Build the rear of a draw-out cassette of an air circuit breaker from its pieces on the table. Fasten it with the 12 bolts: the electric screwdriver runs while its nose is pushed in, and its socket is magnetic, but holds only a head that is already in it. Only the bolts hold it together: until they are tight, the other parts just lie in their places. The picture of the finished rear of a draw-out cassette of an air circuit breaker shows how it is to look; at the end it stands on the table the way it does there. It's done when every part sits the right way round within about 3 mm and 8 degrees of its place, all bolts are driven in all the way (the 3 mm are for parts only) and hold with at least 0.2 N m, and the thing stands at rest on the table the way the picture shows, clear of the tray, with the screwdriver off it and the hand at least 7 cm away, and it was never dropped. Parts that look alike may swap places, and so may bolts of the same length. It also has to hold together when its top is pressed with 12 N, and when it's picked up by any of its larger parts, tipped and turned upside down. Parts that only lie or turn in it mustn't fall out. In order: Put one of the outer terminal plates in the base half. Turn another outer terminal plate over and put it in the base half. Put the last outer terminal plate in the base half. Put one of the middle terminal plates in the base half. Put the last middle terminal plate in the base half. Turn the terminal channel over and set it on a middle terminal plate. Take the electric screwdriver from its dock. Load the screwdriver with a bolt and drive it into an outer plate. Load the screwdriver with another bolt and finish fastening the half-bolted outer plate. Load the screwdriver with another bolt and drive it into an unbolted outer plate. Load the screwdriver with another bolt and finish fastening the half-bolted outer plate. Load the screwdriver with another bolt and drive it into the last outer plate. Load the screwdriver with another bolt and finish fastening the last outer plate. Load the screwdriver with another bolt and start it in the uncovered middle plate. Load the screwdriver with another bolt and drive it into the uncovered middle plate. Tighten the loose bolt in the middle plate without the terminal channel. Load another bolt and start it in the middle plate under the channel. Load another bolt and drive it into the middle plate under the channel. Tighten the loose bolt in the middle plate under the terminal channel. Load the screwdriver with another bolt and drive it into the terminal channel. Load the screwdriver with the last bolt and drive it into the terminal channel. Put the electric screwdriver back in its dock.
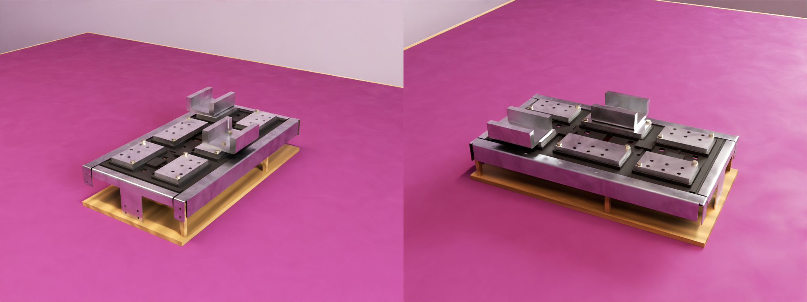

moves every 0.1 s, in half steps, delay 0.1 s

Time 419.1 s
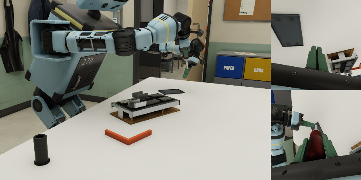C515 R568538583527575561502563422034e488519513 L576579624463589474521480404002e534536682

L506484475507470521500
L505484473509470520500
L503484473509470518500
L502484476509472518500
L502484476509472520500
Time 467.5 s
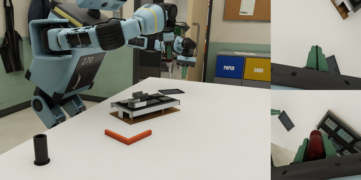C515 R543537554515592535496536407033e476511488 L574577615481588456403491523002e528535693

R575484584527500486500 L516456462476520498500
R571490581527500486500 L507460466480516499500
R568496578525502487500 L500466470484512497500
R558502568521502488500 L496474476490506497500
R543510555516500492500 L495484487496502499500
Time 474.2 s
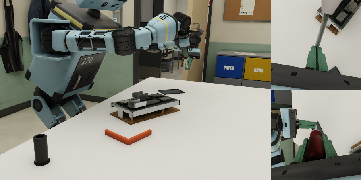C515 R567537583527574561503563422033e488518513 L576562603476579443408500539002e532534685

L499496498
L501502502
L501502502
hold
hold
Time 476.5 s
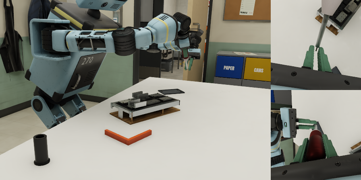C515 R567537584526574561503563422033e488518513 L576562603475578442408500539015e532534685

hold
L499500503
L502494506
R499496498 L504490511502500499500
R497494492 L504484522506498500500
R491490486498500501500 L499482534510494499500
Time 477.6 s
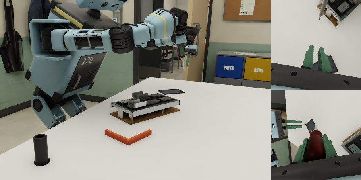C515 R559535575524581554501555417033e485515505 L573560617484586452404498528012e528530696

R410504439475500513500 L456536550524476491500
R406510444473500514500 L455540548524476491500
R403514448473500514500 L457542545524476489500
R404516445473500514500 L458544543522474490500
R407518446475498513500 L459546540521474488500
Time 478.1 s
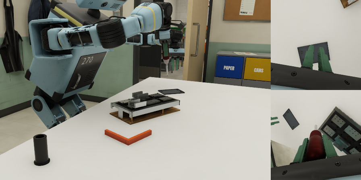C515 R536536559515593532496533406033e476509488 L561569630501596472400503505012e517528709

R408522450475498513500 L458548538521476488500
R409524454473500514500 L460550536521476486500
R419530459475500513500 L465552534520474484500
R435538466479500512500 L470554530518474485500
R453544474484500508500 L476558523516476486500
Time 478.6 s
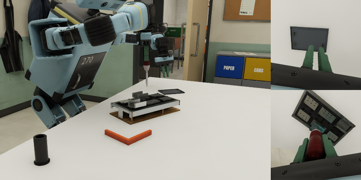C515 R512543545505599509494509401033e467507478 L550583640518598493403516483012e511528715

R469544484489500506500 L483558517515480488500
R483538495 L490552512511486490500e511516490
R494530500e499508498 L494542506506492494500
R498520501 L497528503503496497500
R500506500 L498516501502498499500
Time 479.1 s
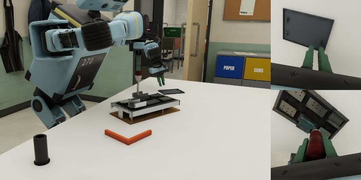C515 R504554541500600500493500400033e465511475 L546597644528596508409529470012e512532714

hold
R500500500 L500502500
hold
hold
R500498500498500501500
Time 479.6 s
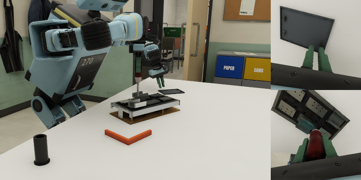C515 R504555541500600501493501400033e465511475 L546599644528596509409529469012e513533713

hold
hold
hold
hold
hold
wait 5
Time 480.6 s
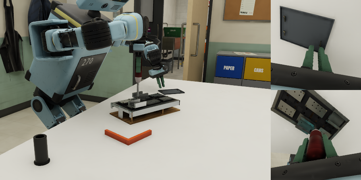C515 R504555541500600500493500400033e465511475 L546599644528596509409529469012e513533713

hold
hold
hold
hold
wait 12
L501502497
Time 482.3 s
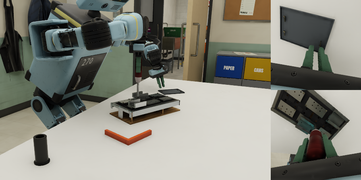C515 R504555541500600500493500400033e465511475 L546599644528596509409529469012e513533713

L503508490
L505512483
L505514479
L505514483
L503514490
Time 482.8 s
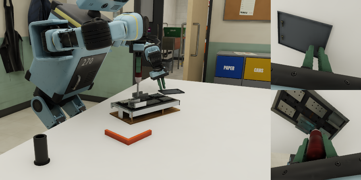C515 R504555541500600500493500400033e465511475 L547602641528596509409529469012e515535710

L501512497
L500510500
L500506500
L498504501
L497504499
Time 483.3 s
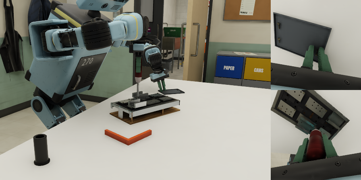C515 R504555541500600500493500400033e465511475 L547604640528596509409529469012e516537709

L496502499499500503500
L496504499497500510500
R500500500 L496506499493500522500
R500504500 L496506499491500529500
R500504500 L496506499492500531500
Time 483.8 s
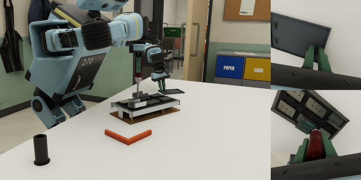C515 R504555541500600500493500400033e465511475 L547605640518598506407519468011e516536709

R497504499 L498506501492500526500
R498504501 L498504501494500519500
L498502501496500512500
hold
R500504500
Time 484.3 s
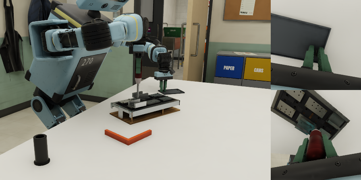C515 R504556541500600499493499400033e465512475 L547606640501600500405500467012e516536709

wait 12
R500500500
R498498501
R496498499
R494498500
hold
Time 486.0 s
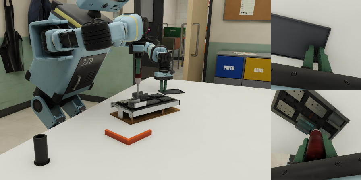C515 R504556541500600500493500400033e465512475 L547606640501600500405500467012e516536709

hold
R506498498
R509498497
R508498497
R503498501
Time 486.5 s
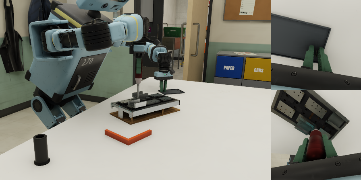C515 R505556540500600500493500400033e465512475 L547606640501600500405501467012e516536709

R496498506
R491498510
hold
hold
R500500494
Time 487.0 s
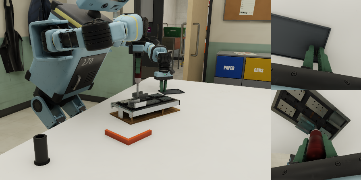C515 R504556542500600500493500400033e465512476 L547606640501600500405501467012e516536709

R502500489
R502500493
R501498502
R499500504
R501502502
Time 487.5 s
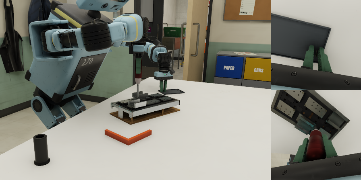C515 R504556541500600500493500400033e465512475 L547606640501600500405501467012e516536709

hold
hold
hold
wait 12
L498500501500500500495
R500500500
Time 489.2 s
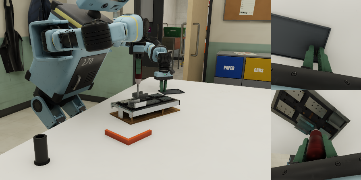C515 R504557541500600500493500400033e465512475 L547606640501600500405501467012e516536709

R500504500 L501498502
R500506500 L503498501
R500508500
R500506500 L499498503
R502502499 L498498505
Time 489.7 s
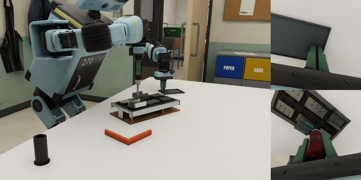C515 R504558541500600500493500400033e465513475 L547606640501600500405501467004e516536710

hold
R503502501 L501502502
R501502504 L501504502
R499502504 L501506502500500500495
R496504501501500497500
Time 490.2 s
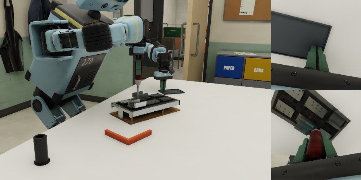C515 R504558541499600499493499400033e465513476 L547606641501600500405501467004e515536710

L500504500
R499504498
hold
R501502497
hold
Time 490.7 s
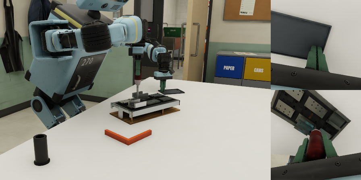C515 R504558541501600500493500400033e465513475 L546606641500600500405500467002e515536710

R502502499
R503504501
R501508502
R501512502
R501512502
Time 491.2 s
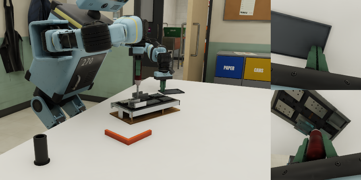C515 R504559541500600500493500400033e465513475 L546606641501600500405500467002e515536710

R500512500
hold
hold
hold
R503510501
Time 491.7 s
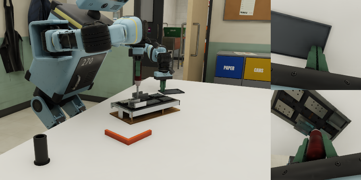C515 R504559541501600500493500400033e465514475 L546606641501600500405501467002e515536710

hold
hold
hold
hold
hold
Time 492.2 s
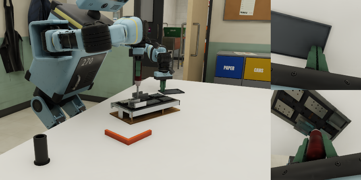C515 R504560541500600499493499400033e465514475 L546606641501600500405501467002e515536710

R500508500
R500506500
R500502500
R502500499
R502500499
